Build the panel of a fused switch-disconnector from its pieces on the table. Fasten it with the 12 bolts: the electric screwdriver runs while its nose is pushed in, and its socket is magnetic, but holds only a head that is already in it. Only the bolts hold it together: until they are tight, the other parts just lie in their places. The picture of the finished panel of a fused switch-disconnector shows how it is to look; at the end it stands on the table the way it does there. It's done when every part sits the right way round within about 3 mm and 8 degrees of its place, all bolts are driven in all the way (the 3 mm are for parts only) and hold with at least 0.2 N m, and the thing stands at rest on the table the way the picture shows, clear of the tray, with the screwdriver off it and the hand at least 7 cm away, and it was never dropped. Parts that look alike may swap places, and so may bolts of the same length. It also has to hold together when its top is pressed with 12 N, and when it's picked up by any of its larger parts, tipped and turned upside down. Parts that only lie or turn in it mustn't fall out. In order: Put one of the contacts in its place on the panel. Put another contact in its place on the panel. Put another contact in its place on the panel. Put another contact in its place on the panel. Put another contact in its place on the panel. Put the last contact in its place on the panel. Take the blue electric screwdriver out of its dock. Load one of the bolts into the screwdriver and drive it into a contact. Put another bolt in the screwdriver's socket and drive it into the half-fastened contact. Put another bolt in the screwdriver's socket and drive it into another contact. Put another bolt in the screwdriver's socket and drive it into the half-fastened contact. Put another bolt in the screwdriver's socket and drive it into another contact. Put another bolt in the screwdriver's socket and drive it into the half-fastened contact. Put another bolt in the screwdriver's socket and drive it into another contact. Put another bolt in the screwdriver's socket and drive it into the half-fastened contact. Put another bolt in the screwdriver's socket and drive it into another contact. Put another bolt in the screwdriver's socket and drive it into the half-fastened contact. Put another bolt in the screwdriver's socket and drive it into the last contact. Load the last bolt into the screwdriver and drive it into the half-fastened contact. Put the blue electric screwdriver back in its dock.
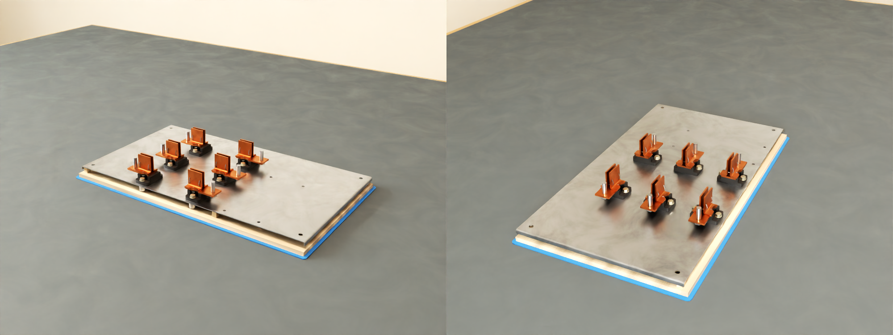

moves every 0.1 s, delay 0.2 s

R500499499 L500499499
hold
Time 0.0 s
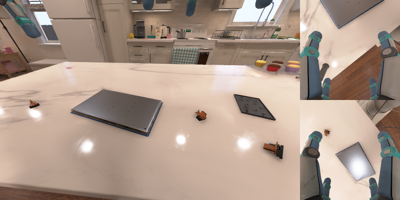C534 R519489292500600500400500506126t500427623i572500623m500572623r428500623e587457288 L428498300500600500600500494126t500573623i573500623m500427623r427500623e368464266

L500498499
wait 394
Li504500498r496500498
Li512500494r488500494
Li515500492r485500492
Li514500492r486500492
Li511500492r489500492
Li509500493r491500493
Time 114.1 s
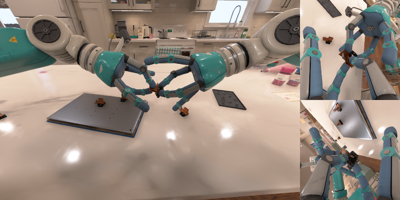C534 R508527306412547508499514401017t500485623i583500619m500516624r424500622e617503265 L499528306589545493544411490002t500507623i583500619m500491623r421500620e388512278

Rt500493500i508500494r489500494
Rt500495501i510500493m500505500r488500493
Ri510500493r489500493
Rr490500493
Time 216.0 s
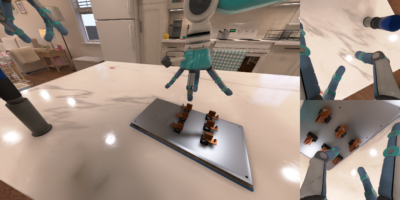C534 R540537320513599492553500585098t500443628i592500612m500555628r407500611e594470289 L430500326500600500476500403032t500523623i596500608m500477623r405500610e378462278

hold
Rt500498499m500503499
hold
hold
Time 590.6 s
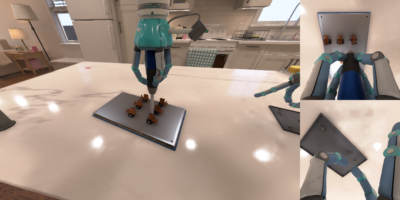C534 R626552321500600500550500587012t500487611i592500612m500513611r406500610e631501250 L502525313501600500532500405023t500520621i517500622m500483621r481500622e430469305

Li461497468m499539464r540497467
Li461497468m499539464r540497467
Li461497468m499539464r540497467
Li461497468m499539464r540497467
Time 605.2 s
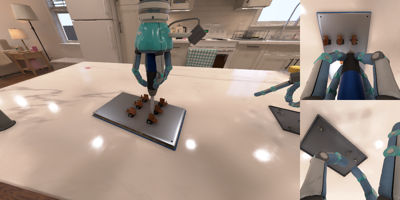C534 R627551322500600500562500579012t500487611i592500612m500513611r406500610e630502251 L502526313501600500532500405027t500522622i519500622m500481622r478500622e430470305

R504495504499544500500 Lt500472482i461500469m500539469r540500470
R504496505499545500500 Lt500471480i460500466m500539466r540500467
R504495505498545500500 Lm500539467
R504495504498545500500 Li461500467
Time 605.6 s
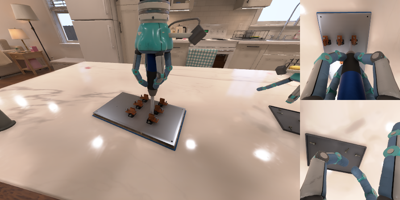C534 R628550324499600499598501522012t500487611i592500612m500513611r406500610e628504253 L502527313501600500532500405023t500520621i517500622m500483621r480500622e430470305

R504496504499544499500 L499502499
R504497504499543499500 L498497498
R504498503499539500500 L498490498
R503501503499531500500 L499480499
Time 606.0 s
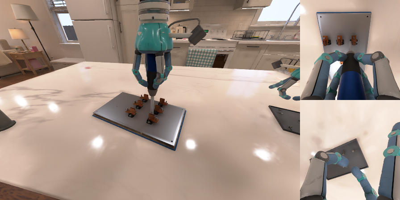C534 R629549326498600498594501465012t500487611i592500612m500513611r406500610e625505256 L502526313501600500532500405023t500520621i517500622m500483621r480500621e430470305

R501504502499521499500 L500471499i461500466r539500468
R501504500499511499500 L500474499500500501500
R501504499500504500500 L499483499
R500502499 L500491499
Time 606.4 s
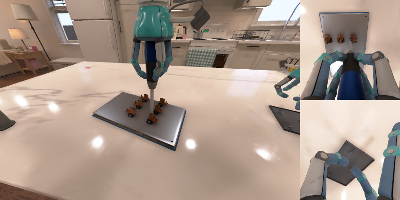C534 R630550327497600497572500431012t500487611i592500612m500513611r406500610e622506258 L502518313501600500532500405023t500520621i517500622m500483621r480500622e430465305

hold
hold
R500499499
hold
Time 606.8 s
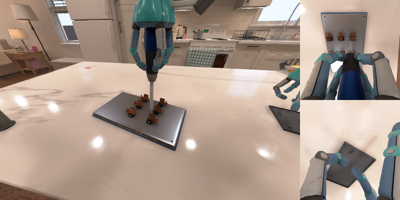C534 R630552327497600497571500430012t500487611i592500612m500513611r406500610e622506257 L502515313500600500532500405023t500520621i517500622m500483621r480500622e430464305

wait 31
R500500499
R500505499500499499500
R501511499500498499500
R502517500501497499500
R502519501501497499500
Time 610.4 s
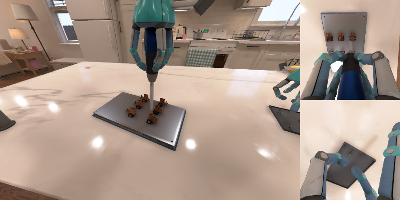C534 R630555327498600497572499431012t500487611i592500612m500513611r406500610e622507257 L502516313500600500532500405023t500520621i517500622m500483621r480500622e430464305

R501517500
R499512500
R500506499
R500502499
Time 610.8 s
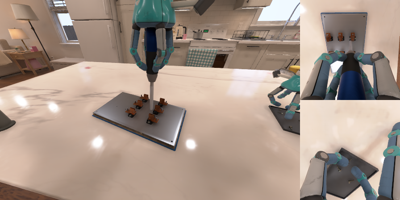C534 R631562328499600497574499433012t500487611i592500612m500513611r406500610e620509258 L502516313500600500532500405023t500520621i517500622m500483621r480500622e430464305

hold
R500500499
hold
R500500499
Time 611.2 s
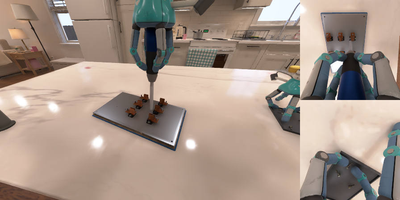C534 R631563328499600497574499433012t500487611i592500612m500513611r406500610e620510258 L502516313500600500532500405023t500520621i517500622m500483621r480500622e430464305

hold
hold
R500499499
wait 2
Rt500500501
Lr539499468
Lr539499468
Li461499466r539499468
Li461499466r539499468
R500500499 Li461499466r539499468
R500501499 Li461499466r539499468
R500502499 Li461499466r539499468
Rt500505500m500495500r498500498 Li461499466r539499468
Li461499466r539499468
Rt500504500m500495500 Li461499466r539499468
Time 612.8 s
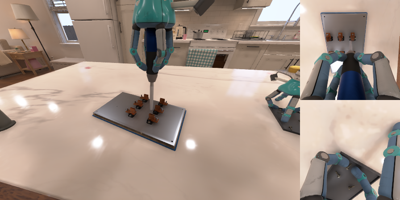C534 R631564328499600498574499433009t500489611i592500612m500512611r406500610e620510258 L502516313500600500532500405023t500520621i517500622m500483621r480500622e430464305

Rt500504500m500495500 Li461499466r539499468
R500502498t500504500m500495500 Li461499466r539499468
Rt500500501m500499500 Li461499466r539499468
Rt500501499i503500497m500497498r498500498 Li461499466r539499468
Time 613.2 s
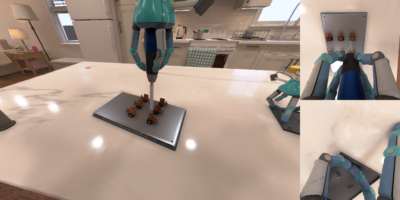C534 R631564328499600498574499433000t500494611i592500612m500506611r406500611e620510258 L502516313500600500532500405023t500520621i517500622m500483621r480500622e430464305

Rt500502497i501500499m500496496r501500500 Li461499466r539499468
Rt500502498i499500500m500496497r502500501 Li461499466r539499468
Ri499500501r502500501e494507501 Li461499466r539499468
Ri498500501r501500501 Li461499466r539499468
Rt500503498i497500502m500495496r502500501 Li461499466r539499468
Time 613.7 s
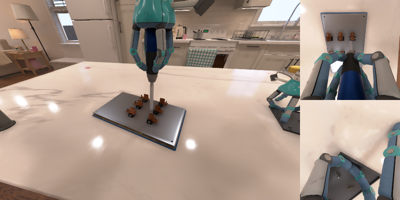C534 R631564328499600498574499433000t500494610i592500613m500506610r409500613e619511258 L502516313500600500532500405023t500520621i517500622m500483621r480500622e430464305

Rt500504498i495500504m500494496r503500502 Li461499466r539499468
Rt500504497m500493495r504500503 Li461499466r539499468
Rr506500504 Li461499466r539499468
Ri494500505 Li461499466r539499468
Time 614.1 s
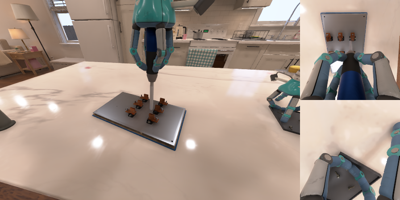C534 R631564328499600498574499433000t500494610i592500612m500506610r410500613e618511258 L502516313500600500532500405023t500520621i517500622m500483621r480500622e430464305

R499502499i493500505 Li461499466r539499468
Li461499466r539499468
R499503499 Li461499466r539499468
Ri494500504 Li461499466r539499468
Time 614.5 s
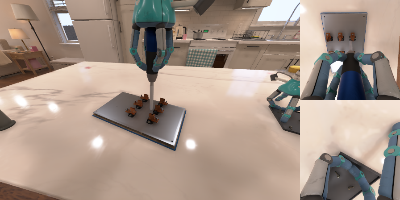C534 R631564328499600498574499433000t500494610i591500613m500506610r410500614e618511258 L502516313500600500532500405023t500520621i517500622m500483621r480500622e430464305

Li461499466r539499468
Li461499466r539499468
R499502499 Li461499466r539499468
R500500499 Li461499466r539499468
